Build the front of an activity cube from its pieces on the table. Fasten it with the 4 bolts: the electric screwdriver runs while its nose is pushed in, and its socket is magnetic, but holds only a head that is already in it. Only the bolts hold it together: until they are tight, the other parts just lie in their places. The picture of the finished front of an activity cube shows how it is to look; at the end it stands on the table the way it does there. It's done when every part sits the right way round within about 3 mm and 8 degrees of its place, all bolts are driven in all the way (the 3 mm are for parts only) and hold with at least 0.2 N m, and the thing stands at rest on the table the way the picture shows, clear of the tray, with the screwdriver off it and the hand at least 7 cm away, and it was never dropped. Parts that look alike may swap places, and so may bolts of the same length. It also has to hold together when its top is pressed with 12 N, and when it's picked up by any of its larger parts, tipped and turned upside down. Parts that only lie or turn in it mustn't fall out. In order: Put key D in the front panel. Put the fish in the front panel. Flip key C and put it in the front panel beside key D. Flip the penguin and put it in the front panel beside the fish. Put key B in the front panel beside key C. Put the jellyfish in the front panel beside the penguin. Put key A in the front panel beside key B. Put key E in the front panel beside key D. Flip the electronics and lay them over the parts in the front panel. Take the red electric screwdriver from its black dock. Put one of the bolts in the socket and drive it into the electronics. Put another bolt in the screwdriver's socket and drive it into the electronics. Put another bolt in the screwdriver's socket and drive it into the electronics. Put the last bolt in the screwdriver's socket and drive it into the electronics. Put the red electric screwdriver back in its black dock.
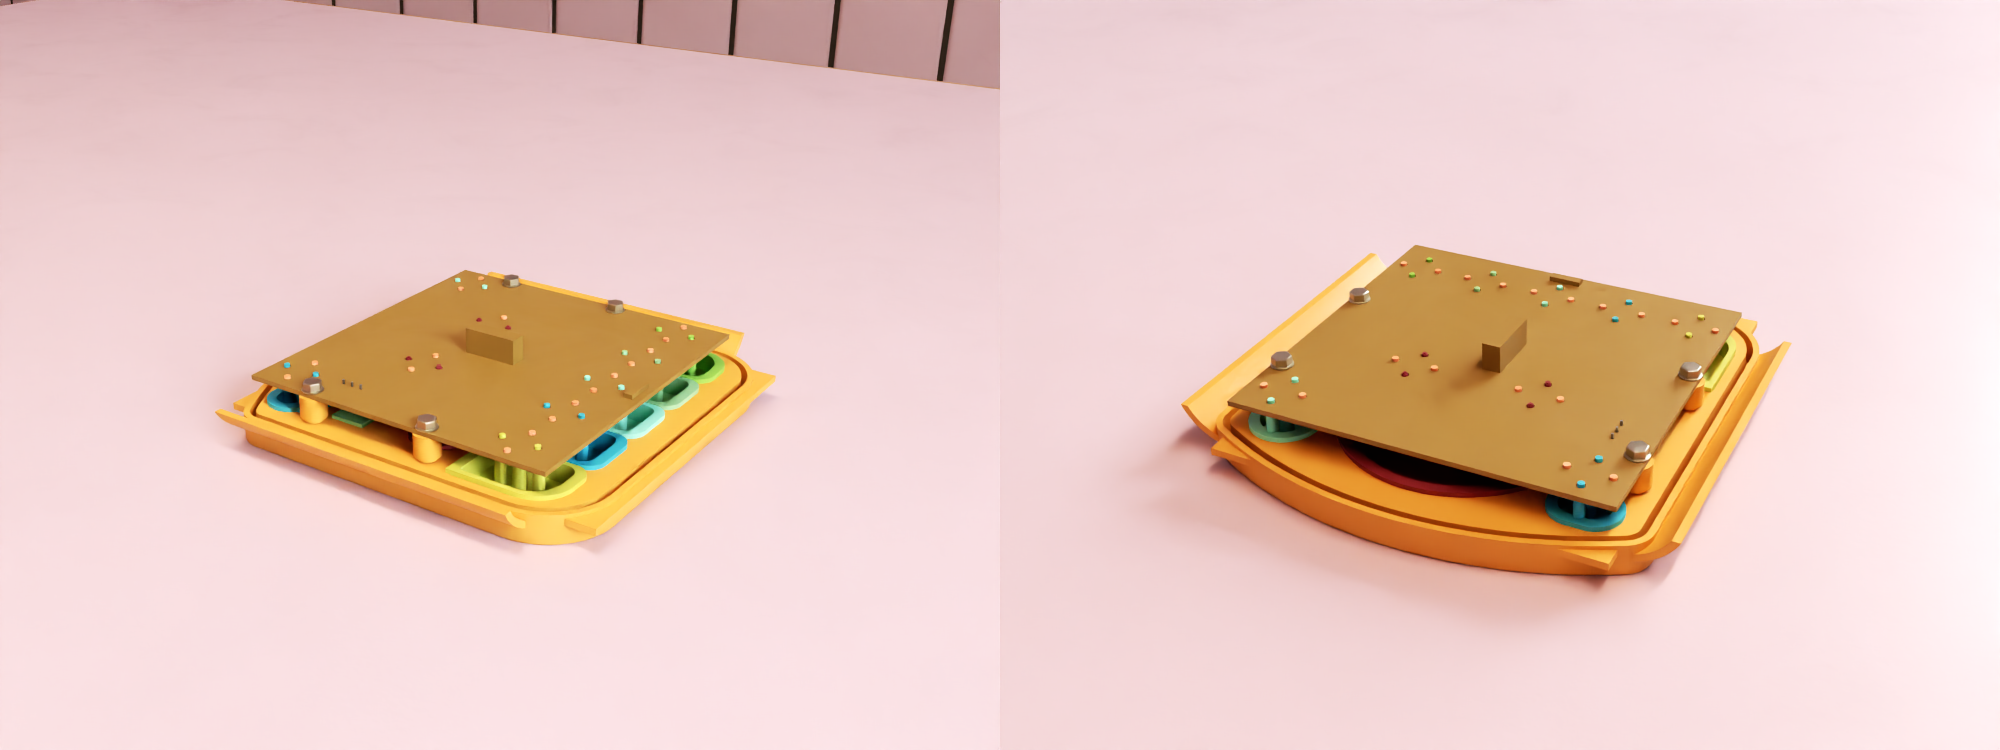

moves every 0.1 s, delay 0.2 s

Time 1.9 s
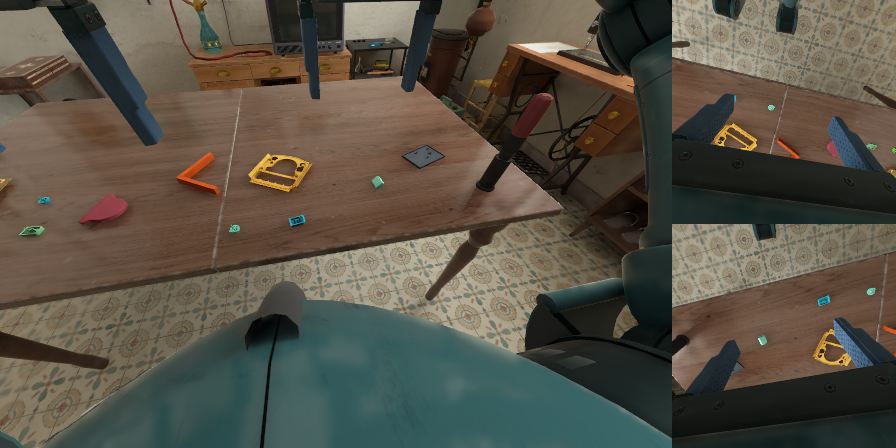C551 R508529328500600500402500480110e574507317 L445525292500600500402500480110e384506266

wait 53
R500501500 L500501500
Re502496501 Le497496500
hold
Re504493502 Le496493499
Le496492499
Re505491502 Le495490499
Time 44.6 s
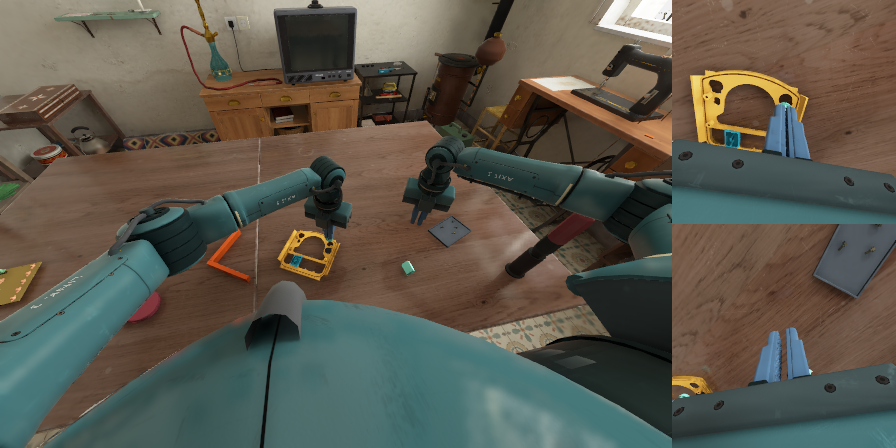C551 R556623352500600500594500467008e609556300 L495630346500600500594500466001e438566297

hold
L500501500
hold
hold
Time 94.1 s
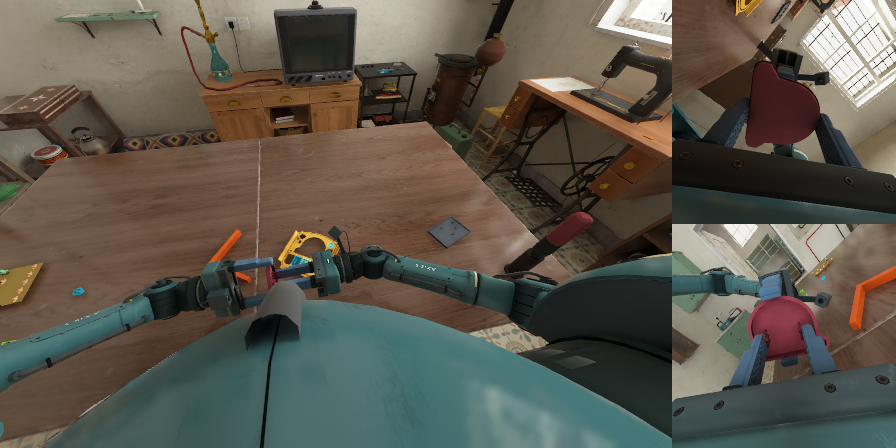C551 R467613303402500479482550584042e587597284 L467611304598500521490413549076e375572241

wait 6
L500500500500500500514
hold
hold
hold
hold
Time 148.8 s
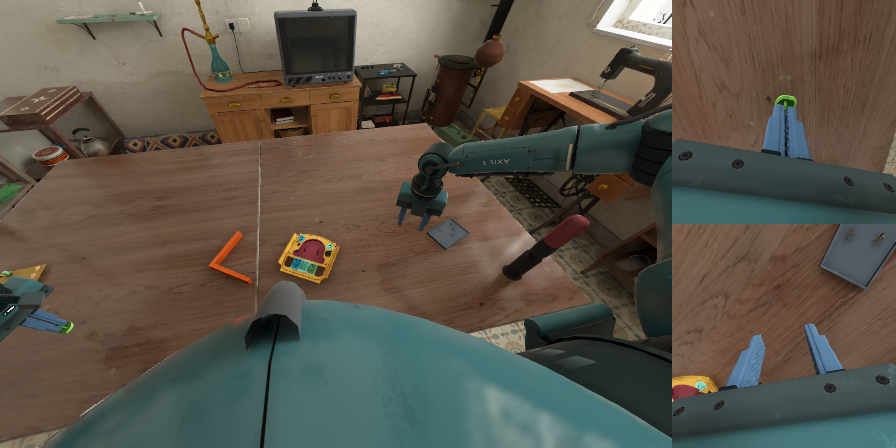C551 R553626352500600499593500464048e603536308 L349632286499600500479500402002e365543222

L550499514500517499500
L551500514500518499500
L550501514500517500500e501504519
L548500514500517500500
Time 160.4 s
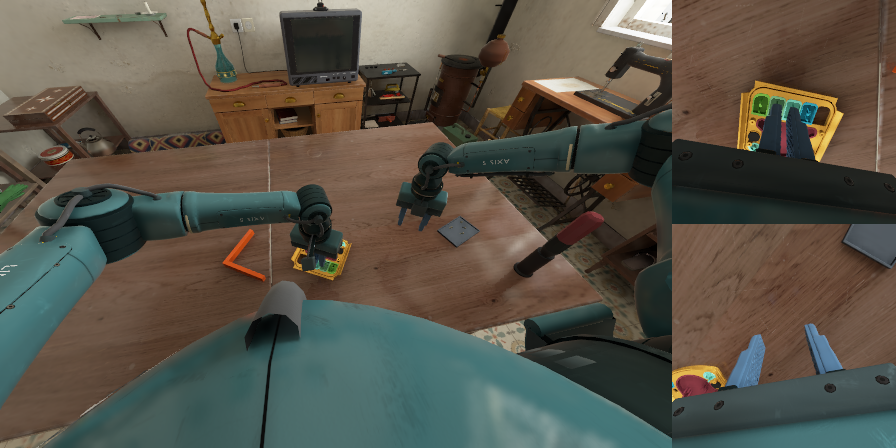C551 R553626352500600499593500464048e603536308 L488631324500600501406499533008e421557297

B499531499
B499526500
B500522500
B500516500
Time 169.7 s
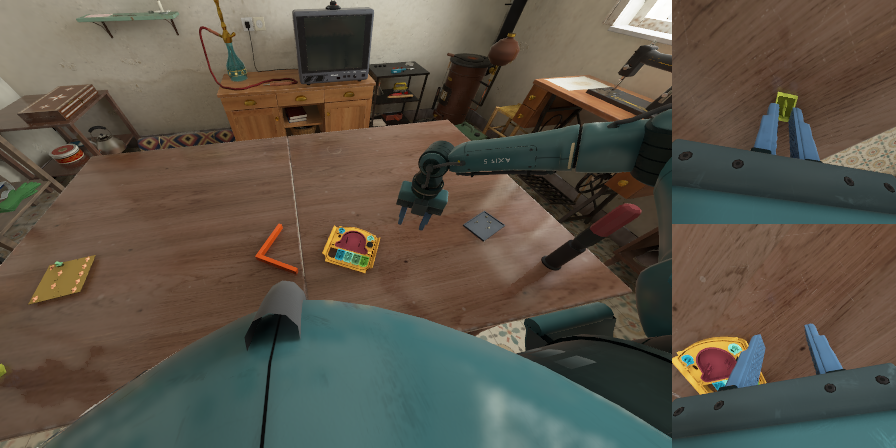C551 R553625352500600499593500464048e603535308 L317640263500600499580499440014e365545222

hold
L500500500500500500494
hold
hold
L500500500500500500497
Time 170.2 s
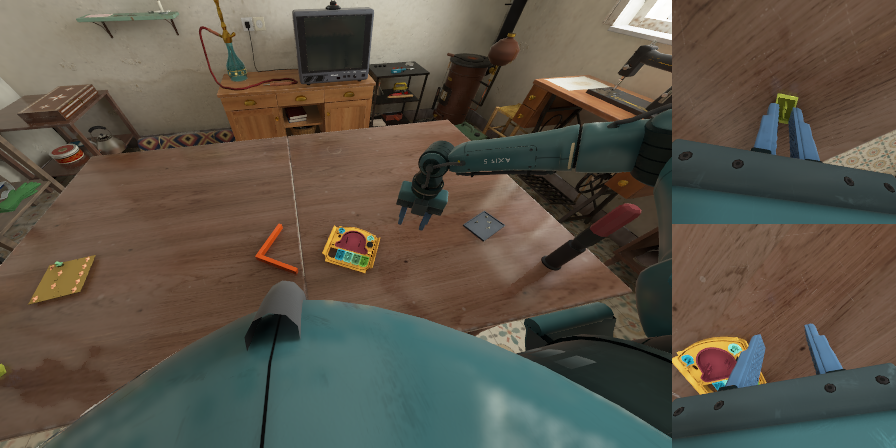C551 R553625352500600499593500464048e603535308 L317640263500600499580500440013e365545223

hold
hold
hold
L500500500500500500497
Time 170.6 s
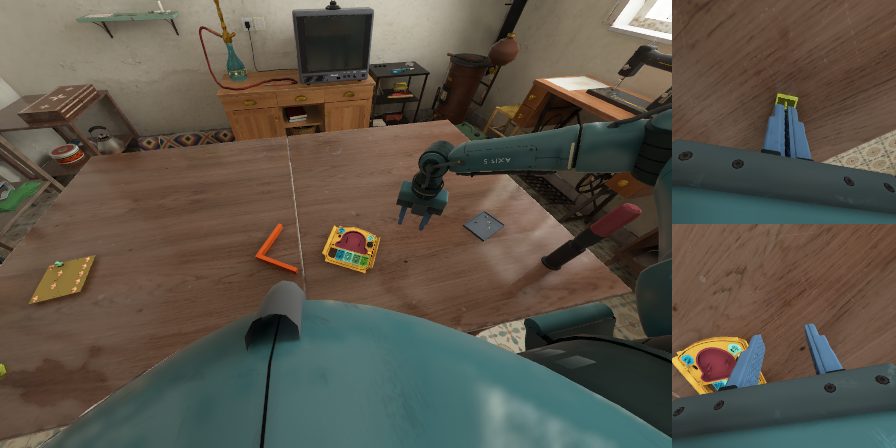C551 R553625352500600499593500464048e603535308 L317640263500600499580499440002e365545223

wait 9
L501495500
L501488501
L508482504
L519480508500499500500
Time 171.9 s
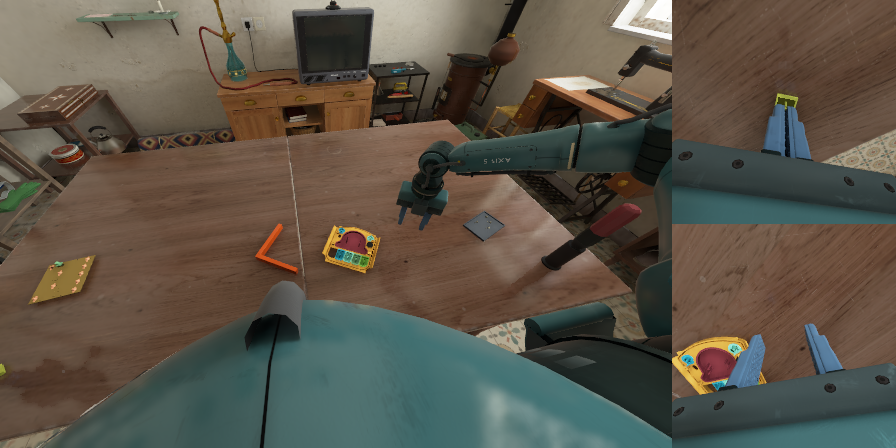C551 R553625352500600499593500464048e603535308 L317640263500600499580499440002e365545222

L530484513500498500500
L540491516500498500500
L546497519500498499500
L546499519500498499500
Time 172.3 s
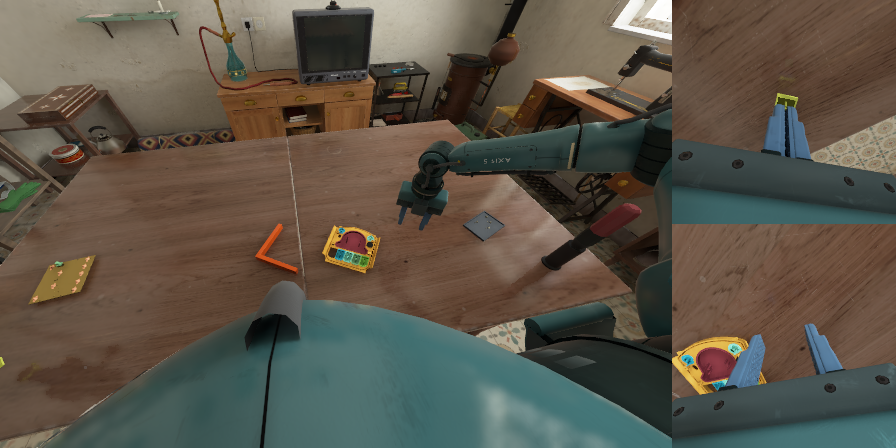C551 R553625352500600499593500464048e603535308 L325632267499600499581500442002e365540216

L547499519500497499500
L546499519500497500500
L546499519500498500500
L546499519500498499500
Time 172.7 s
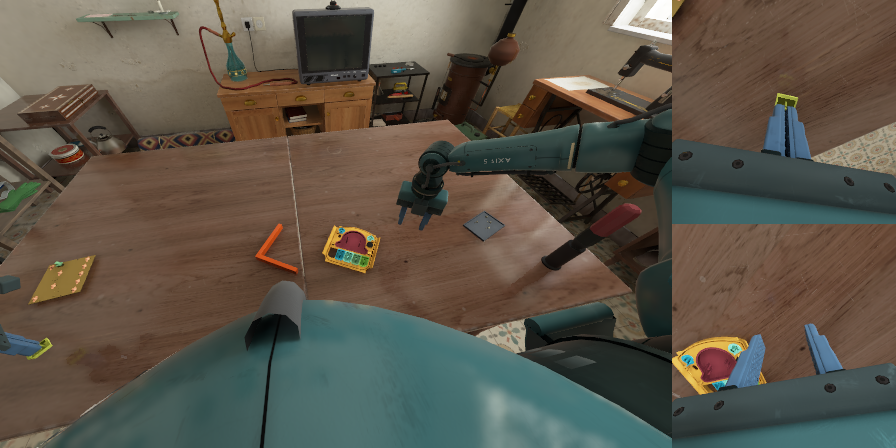C551 R553625352500600499593500464048e603535308 L345631275500600499583500444002e365539214

L546499519500498499500
L546499519500498500500
L546499519500497500500
L545500519
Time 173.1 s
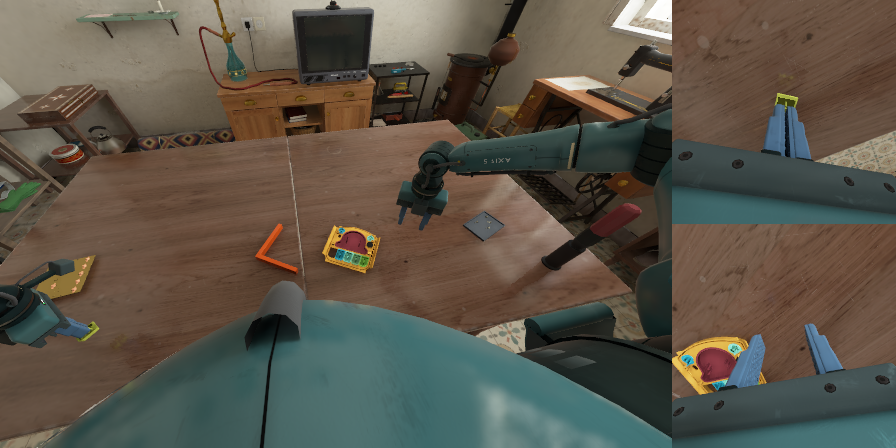C551 R553625352500600499593500464048e603535308 L365630283500600499585500447002e365541217

L544500518500498499500e500508525
L546500519500497499500
L546499520
L547500519500498500500
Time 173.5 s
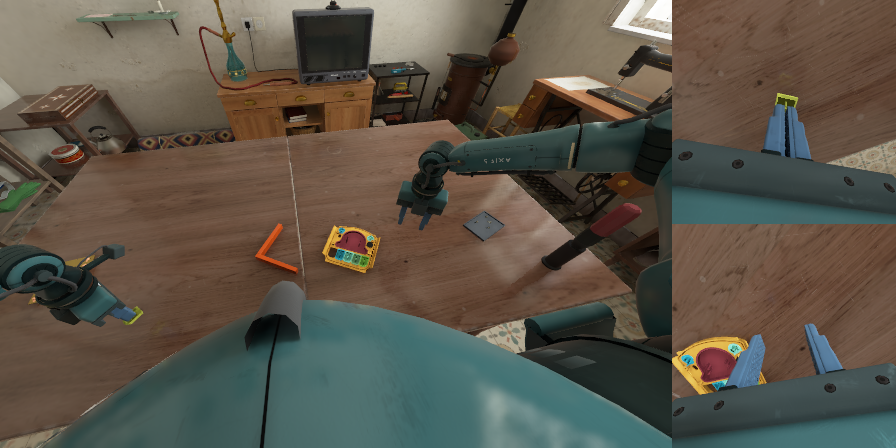C551 R553625352500600499593500464048e603535308 L385630292500600499587500450002e365544227

L546500519500498500500
L546499519500498500500
L545500519500498500500
L547500520500497500500
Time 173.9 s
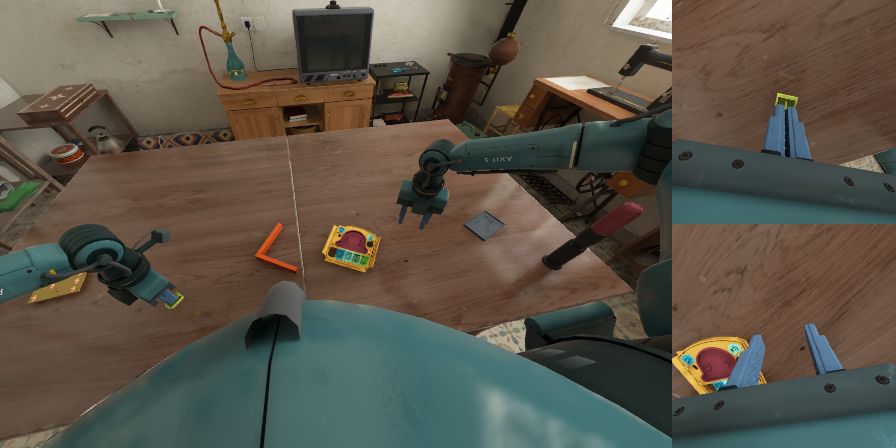C551 R553624352500600499593500464048e603535308 L405629300500600499588500453002e367549241

L546500520
L546500519501498499500
L547500519501498499500
L546500519500498500500e529508537
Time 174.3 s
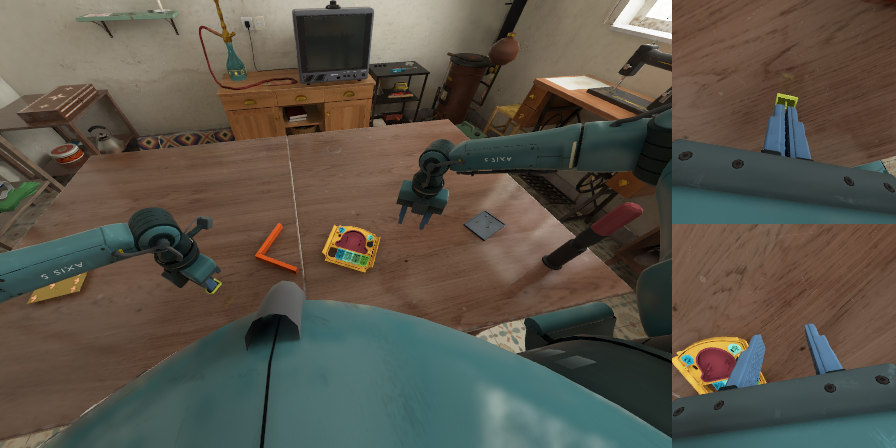C551 R553624352500600499593500464048e603535308 L425629309499600499590500456002e374555258

L547500519500498500500
L545500518500497500500
L545500518
L546500519501498500500
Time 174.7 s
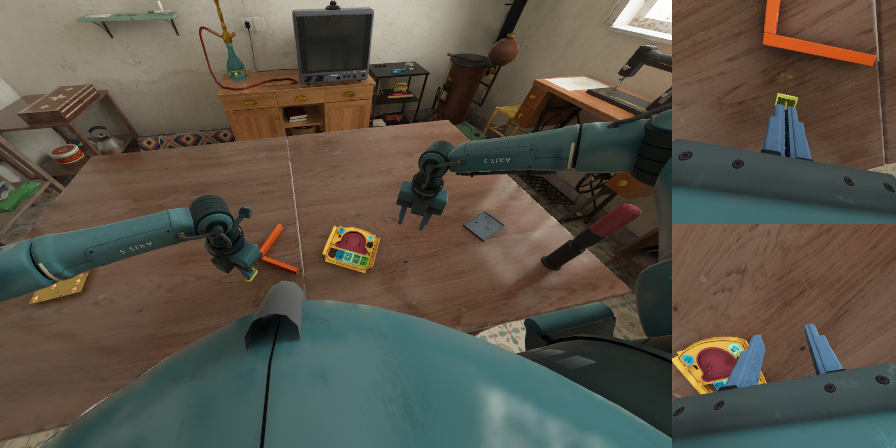C551 R553625352500600499593500464048e603535308 L446630317500600499591500459002e387561274

L547500519501498500500
L546500519501498499500
L545500519500498499500
L545500519500498500500
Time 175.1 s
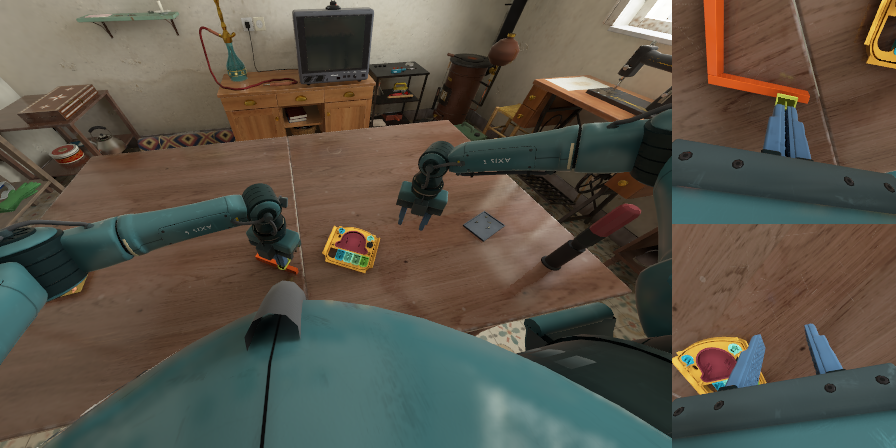C551 R553625352500600499593500464048e603535308 L467631326500600499593500463002e404564287

L543501518501498500500
L537502516501498500500
L530504513501498500500
L524507510
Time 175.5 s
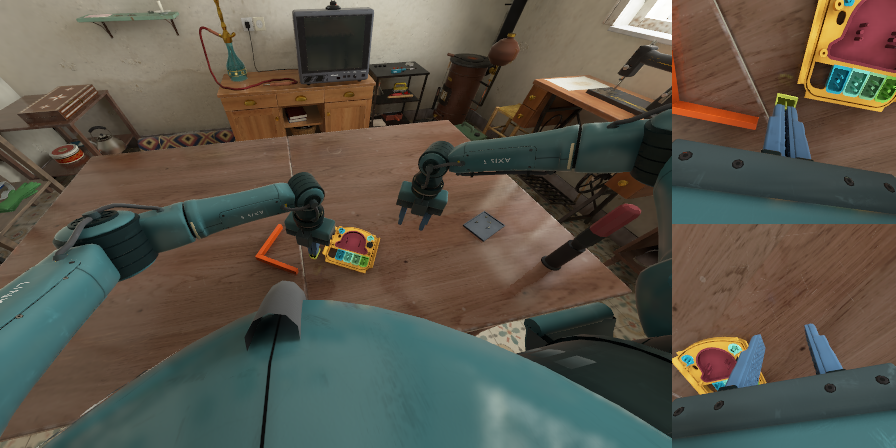C551 R553625352500600499593500464048e603535308 L486631334500600499594500466002e423565295

L515510506
L506512503
L500509501
L499504500
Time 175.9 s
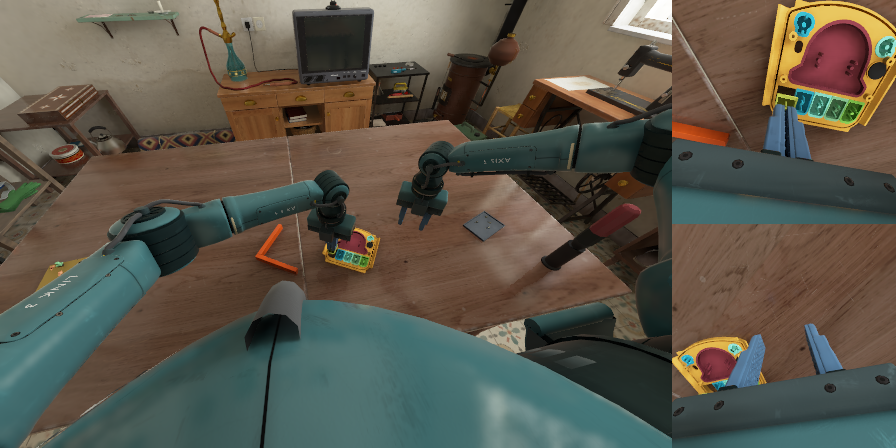C551 R553625352500600499593500464048e603535308 L497634339500600500595500467002e436566296

hold
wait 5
L500501500
hold
L500502499
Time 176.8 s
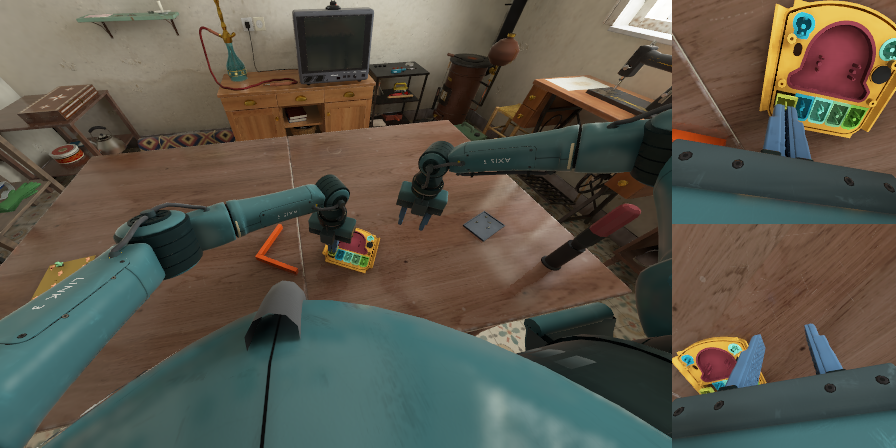C551 R553625352500600499593500464048e603535308 L497636339500600500594500467002e436567296

L500503499
L499503500500499500500
L499502501
L499502500
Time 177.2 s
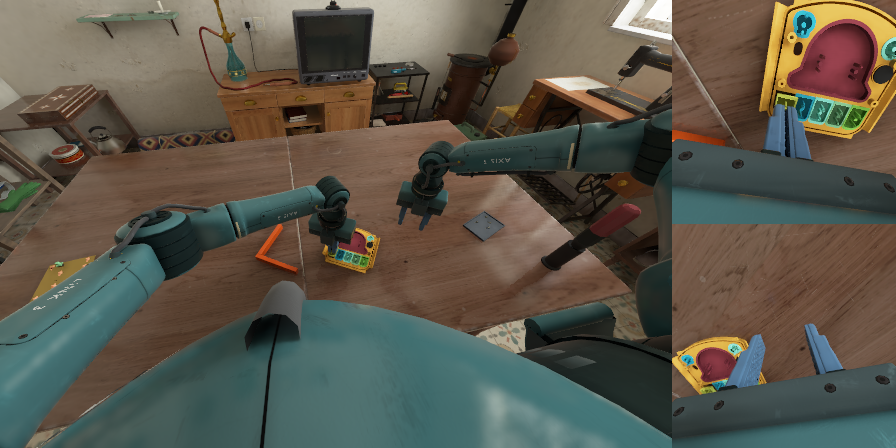C551 R553625352500600499593500464048e603535308 L497637338500600500594500467002e437568296

L500503500
L500503500
L500503500
L499503499
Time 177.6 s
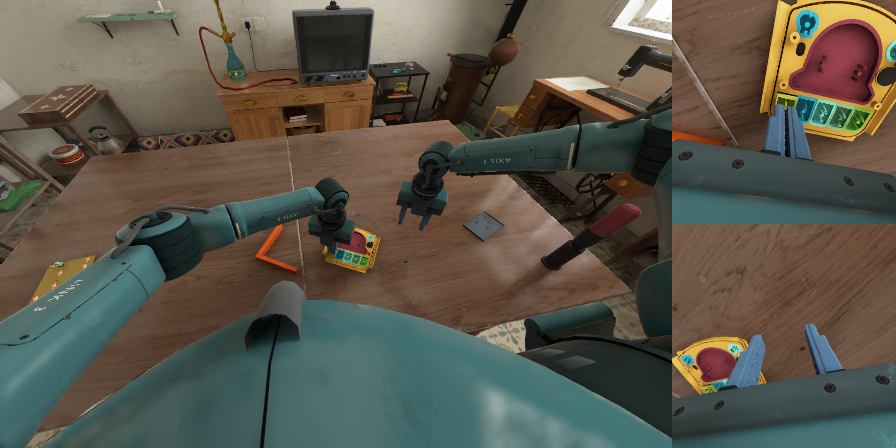C551 R553625352500600499593500464048e603535308 L497638339500600500595500468002e437568296

hold
L499502500
hold
L500502500
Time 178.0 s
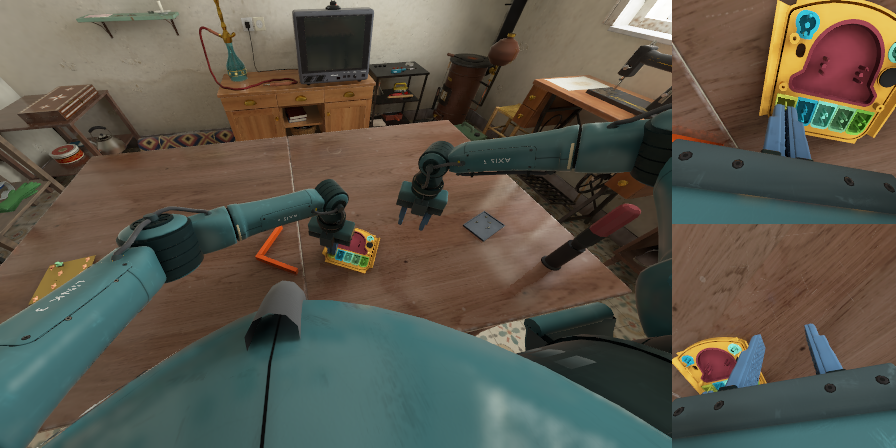C551 R553625352500600499593500464048e603535308 L496639339500600500595500468002e437569296

L499502500
L499502500
L499503500
hold
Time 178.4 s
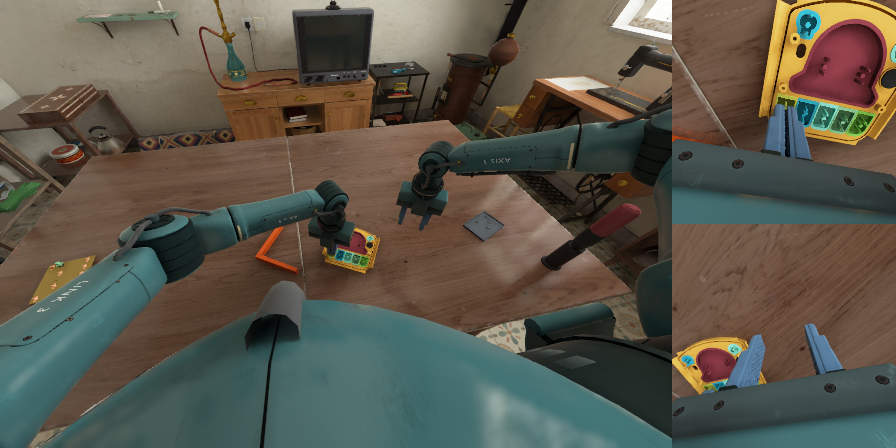C551 R553625352500600499593500464048e603535308 L496640339500600500595500468002e437569295

hold
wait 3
Le500495503
hold
L499503500499500500515
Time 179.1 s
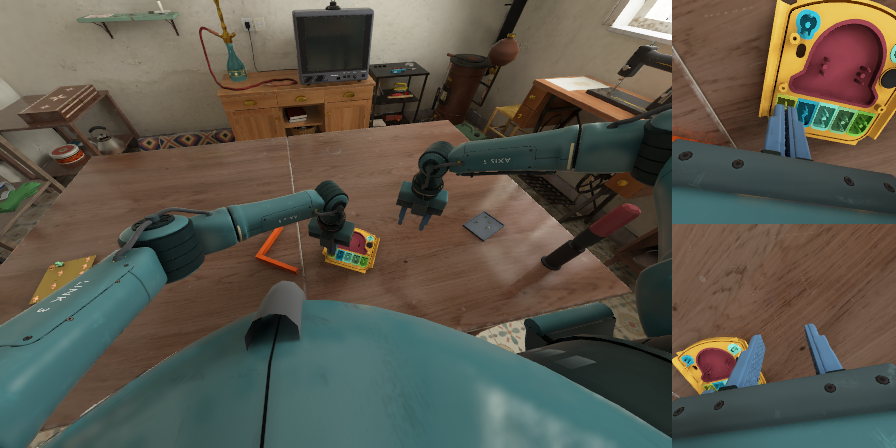C551 R553625352500600499593500464048e603535308 L496640339500600500595500468002e437569296

L499503500499500500507
hold
hold
hold
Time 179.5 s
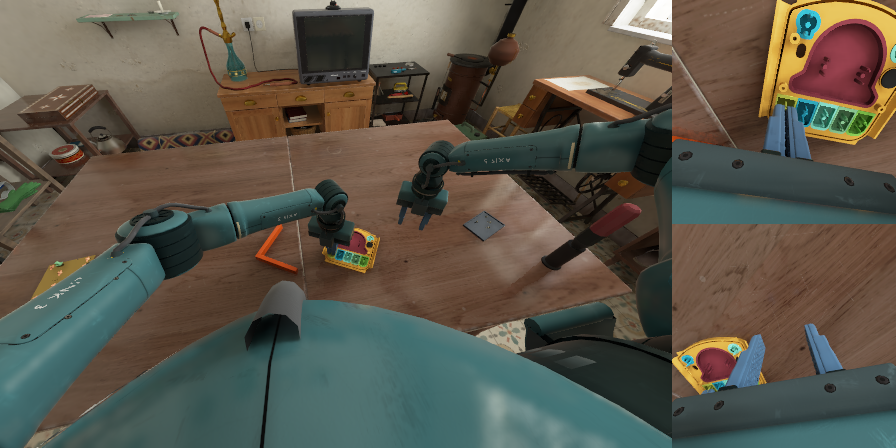C551 R553625352500600499593500464048e603535308 L496639339500600499595499468002e437567296

hold
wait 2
L500498500
L500493500
L500488500
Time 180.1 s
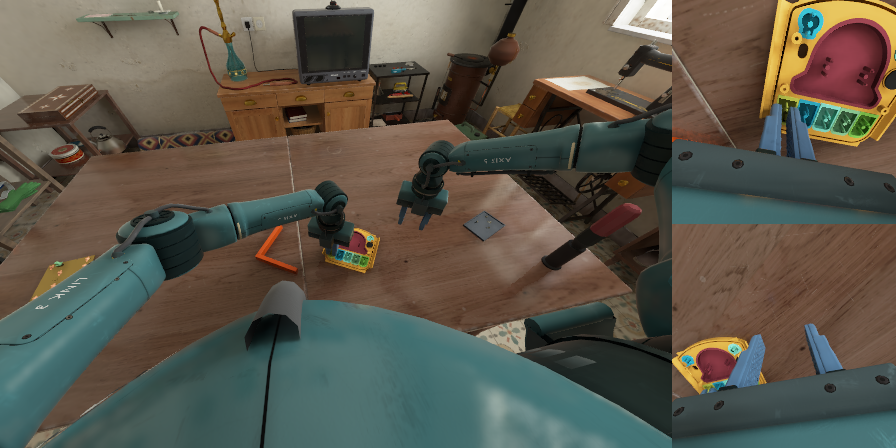C551 R553625352500600499593500464048e603535308 L496640339500600499595500468008e437567296

L500482500
L500480500
L500481501
L500487500
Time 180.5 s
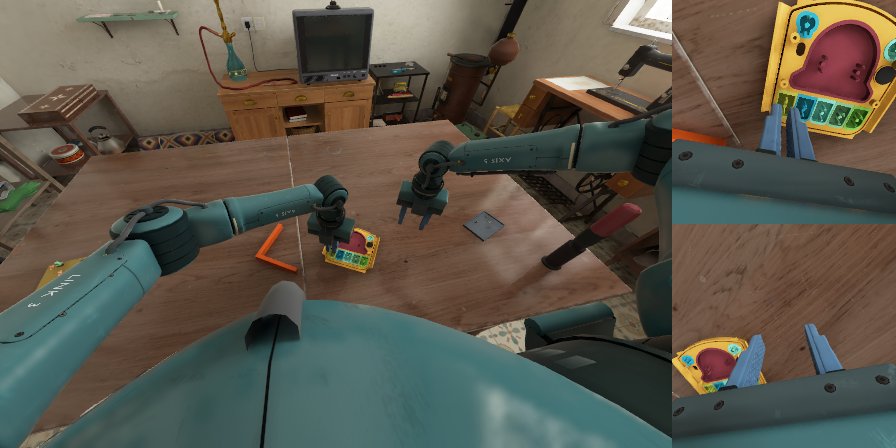C551 R553625352500600499593500464048e603535308 L496635338500600499595500468008e436565297

L500493500
hold
hold
hold
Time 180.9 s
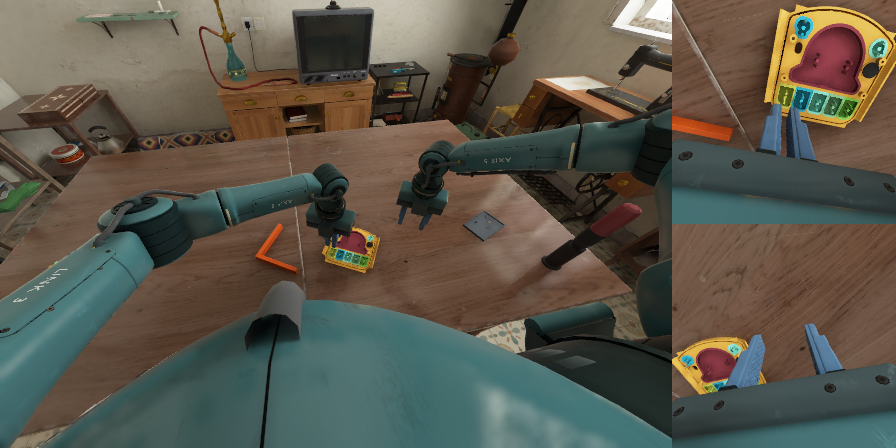C551 R553625352500600499593500464048e603535308 L496629339500600499595500468008e434562298

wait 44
B500503500
B500508500
B500514500
B500518500
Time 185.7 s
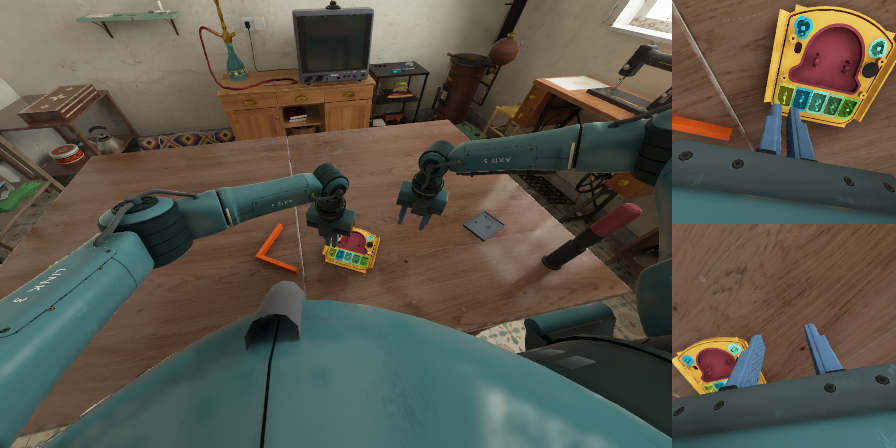C551 R553625352500600499593500464048e603535308 L496629339500600499595500468008e434562298

B500522500
B500525500
B500529500
B499531500
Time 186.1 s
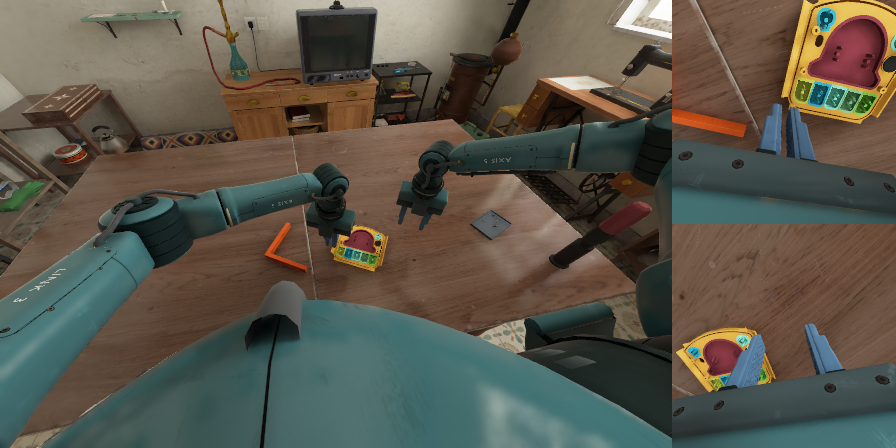C551 R553625352500600499593500464048e603535308 L496629339500600499595500468008e434562298

B499533500
B500535500
B500537500
B500537500
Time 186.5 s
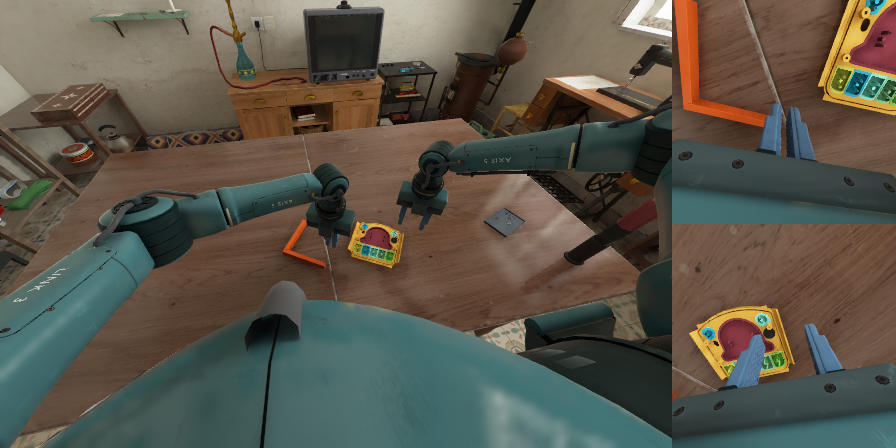C551 R553625352500600499593500464048e603535308 L496629339500600499595500468008e434562298

B500536500
B500536500
B500535501
B499532501
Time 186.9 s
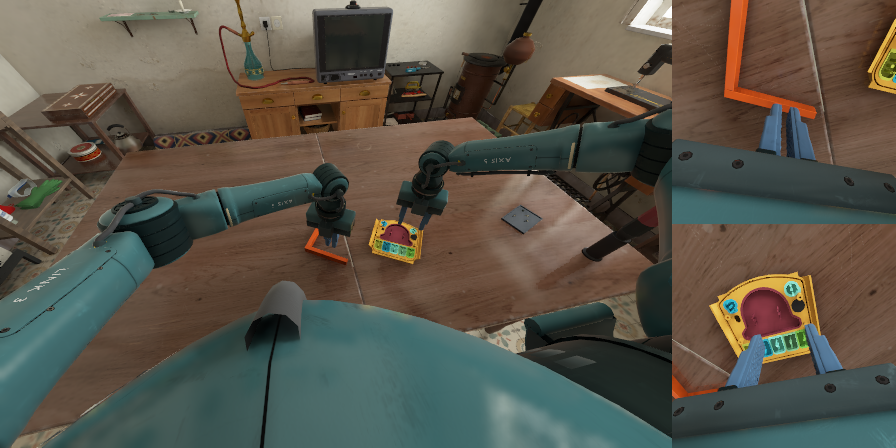C551 R553625352500600499593500464048e603535308 L496629339500600499595500468008e434562298

B499529500
B500526500
B500523500
B500518500
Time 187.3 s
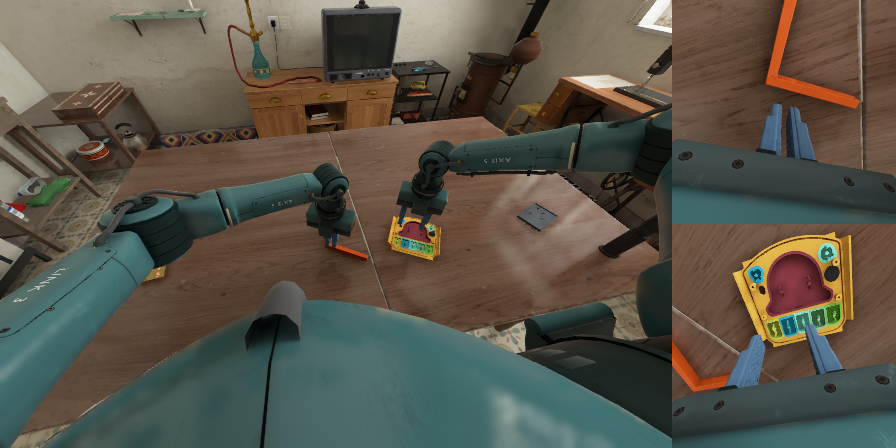C551 R553625352500600499593500464048e603535308 L496629339500600499595500468008e434562298

B500514500
B500509500
B500504500
hold
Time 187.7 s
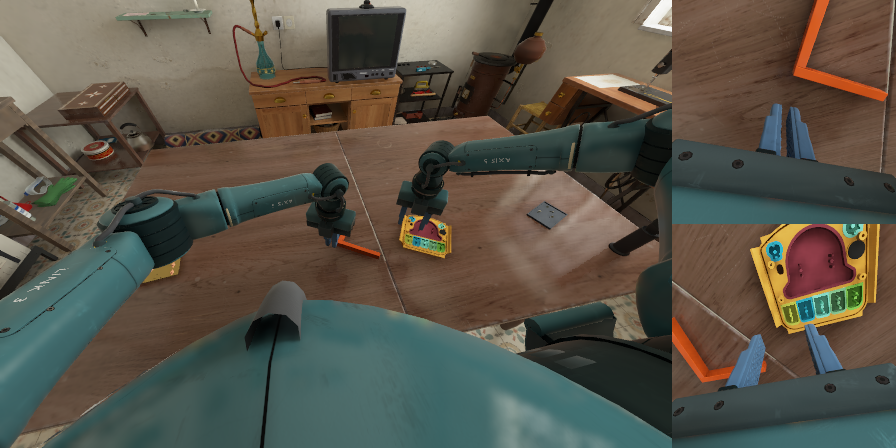C551 R553625352500600499593500464048e603535308 L496629339500600499595500468008e434562298

hold
hold
hold
hold
